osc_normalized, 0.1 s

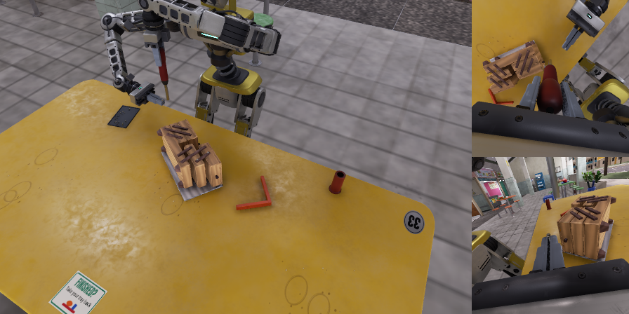R 315 -135 162, 0 99 -12, 100 0 0, 2. L 342 -70 394, 1 0 -100, -94 -34 0, 34. Base. Camera 1148 668 1008, -60 -32 -73, -47 88 0

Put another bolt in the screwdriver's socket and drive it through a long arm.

[0.000, 0.000, 0.000, 0.000, 0.000, 0.000, 0.99, -0.037, -0.088, 0.009, 0.000, 0.000, 0.000, 0.99, 0.000, 0.000, 0.000]
